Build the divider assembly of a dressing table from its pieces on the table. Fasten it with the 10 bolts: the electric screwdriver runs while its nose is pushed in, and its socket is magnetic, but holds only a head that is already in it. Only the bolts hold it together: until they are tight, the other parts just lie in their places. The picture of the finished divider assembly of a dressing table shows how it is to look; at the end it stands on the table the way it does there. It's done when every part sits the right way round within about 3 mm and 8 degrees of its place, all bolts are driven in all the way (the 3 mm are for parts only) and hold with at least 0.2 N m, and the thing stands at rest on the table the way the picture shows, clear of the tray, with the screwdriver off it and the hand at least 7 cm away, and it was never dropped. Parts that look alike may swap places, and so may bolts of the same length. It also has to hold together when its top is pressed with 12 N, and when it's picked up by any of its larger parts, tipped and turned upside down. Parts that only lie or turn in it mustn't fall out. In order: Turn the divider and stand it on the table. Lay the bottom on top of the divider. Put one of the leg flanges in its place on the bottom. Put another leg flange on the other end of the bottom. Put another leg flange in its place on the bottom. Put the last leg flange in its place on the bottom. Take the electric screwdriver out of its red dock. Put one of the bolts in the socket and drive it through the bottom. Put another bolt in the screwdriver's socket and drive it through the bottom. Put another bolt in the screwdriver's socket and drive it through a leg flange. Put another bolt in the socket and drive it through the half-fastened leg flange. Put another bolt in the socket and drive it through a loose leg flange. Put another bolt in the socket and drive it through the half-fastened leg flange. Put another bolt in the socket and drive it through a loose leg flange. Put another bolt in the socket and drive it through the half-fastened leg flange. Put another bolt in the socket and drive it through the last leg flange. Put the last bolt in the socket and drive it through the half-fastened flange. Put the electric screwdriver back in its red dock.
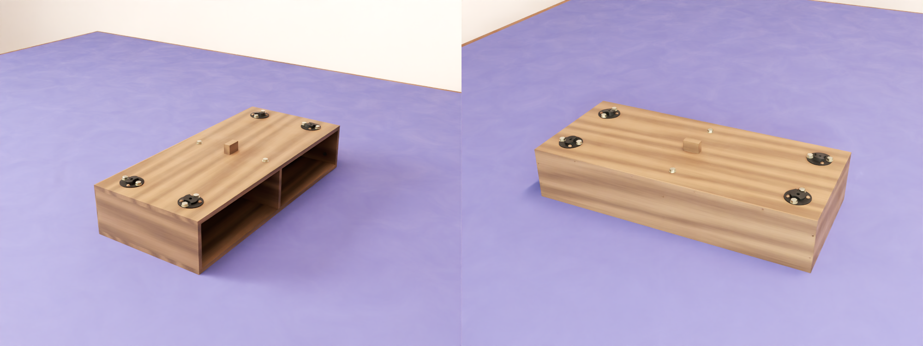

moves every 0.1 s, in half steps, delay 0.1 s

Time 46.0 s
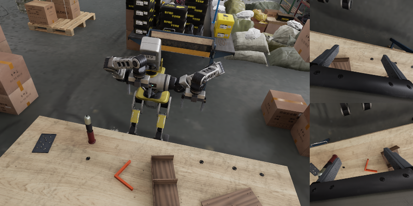C540 R492684480501600501598499481110e446662525 L572703479500600500598500481110e614665536

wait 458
R500496500 L500496500
R500486500e500486500 L500486500e500486500
R500474500e498472501 L500474500e500472500
R500462500e497460499 L500464500e502460499
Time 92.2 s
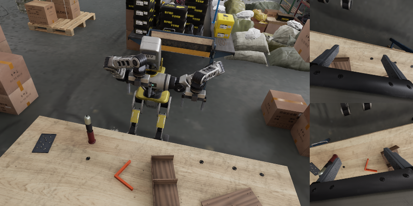C540 R492682480501600501598500481110e446661525 L572701479500600500598500481110e614663536

R500454500e497452499 L500454500e502452499
R500444500e497442499 L500444500e502444499
R500438500e497434499 L500436500e502436499
R502434499e494428496 L500432500e504428499
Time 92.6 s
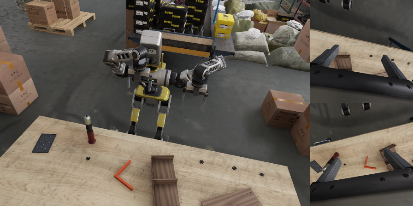C540 R492671480501600500598499481110e447652525 L572690479500600500598500481110e614654536

R502432499e491422492 L500432500e508422497
R500432500e484416489 L500434500e513418496
R499434498e480416484 L500436500e519418494
R501440497e476418479 L500442500e522418490
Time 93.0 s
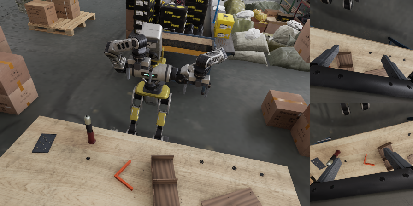C540 R492656481502600499598498481110e449639527 L572675479500600500598500481110e612641537

R503448497e472424474 L500452500e527424491
R503458497e469432470 L500462500e528432490
R503470497e469444470 L500474500e528444490
R501484497e470460472 L500488500e524458490
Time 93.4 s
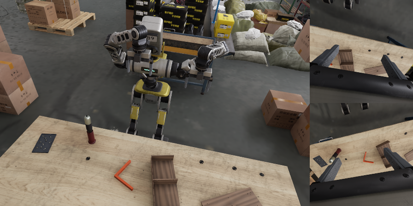C540 R492646481502600499598498481110e450628528 L572665479500600500598500481110e611631537

Re476474479 Le520474491
hold
hold
R500500500
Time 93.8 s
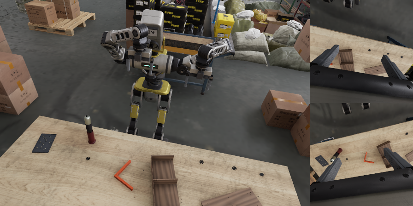C540 R492645480501600500598499481110e446623525 L572665479500600500598500481110e614626536

hold
B500500501
R504498501 L503498501 B500500506
R510498499500496500500 L510498505500498500500 B500500515
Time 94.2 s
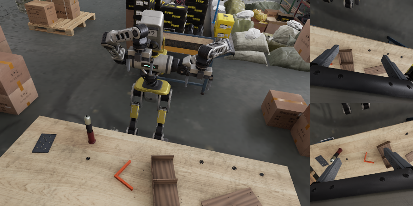C540 R493645480501600501598499481110e446624525 L572664479500600500598500481110e614626536

R520500497500494500500 L521500512500494500500 B500500525
R528500497500492500500 L527500518500492500500 B499500534
R530500496500492500500 L528500520500492500500 B499500543
R529500499500492500500e528496501 L526500521500492500500 B499500551
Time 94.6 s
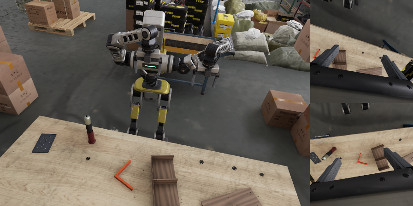C540 R506645479501600501600499495110e454624520 L585664488500600500600500494110e620628546

R527500499500492500500 L524500521500492500500 B499500558
R523498501500494500500 L522498520500492500500 B499500564
R522500503500494500500 L517498520500494500500 B499500570
R520500504498494501500 L513500519500496500500 B499500574
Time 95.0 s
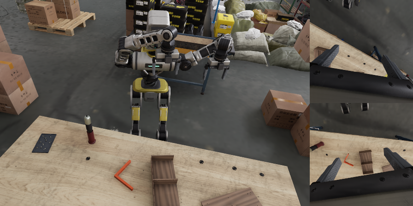C540 R530645481500600501598499518110e471624513 L604664509499600500598501518110e627631570

R516500505498496501500e516496511 L510500518502496499500 B499500578
R512500504500496500500 L506498513502496499500 B499500580
R507500502 L505498509500496500500 B499500581
R505500503 L502500506 B499500580
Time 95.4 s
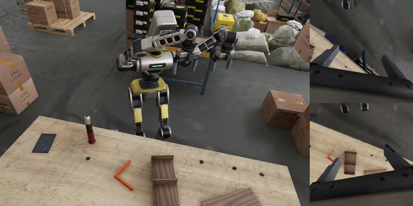C540 R555645490500600501590500544110e492624508 L620664537499600500590501543110e627634601

B499500579
R498498501 B499500577
R494500496 L498500494 B499500574
R494500494499502498500 L499500490500502500500 B499500569
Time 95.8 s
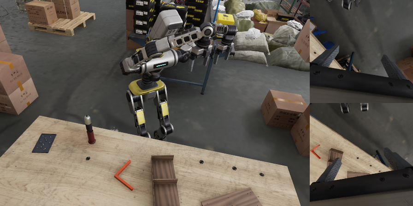C540 R576645504500600501577500564110e510624507 L627664565499600500577501564110e619635629

R490500491499504498500 L499498485502504499500 B499500563
R488500489500504500500 L498498482502506499500 B499500556
R485500486500506500500 L498500475500506500500 B499500549
R484500484500506500500 L499500473500506500500 B499500541
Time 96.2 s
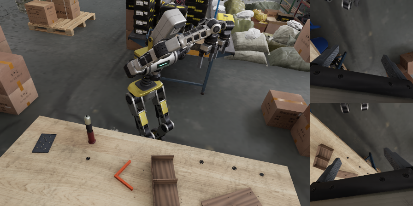C540 R587645515500600501566500575110e522623506 L628664583499600500566500575110e607632647

R483500480500506500500 L499500473500506500500 B499500532
R482500479500508500500e487504475 L500500468500508500500 B500500523
R482500477502508499500 L501500466500508500500 B500500514
R483500476503508501500 L503500465500508500500 B501500505
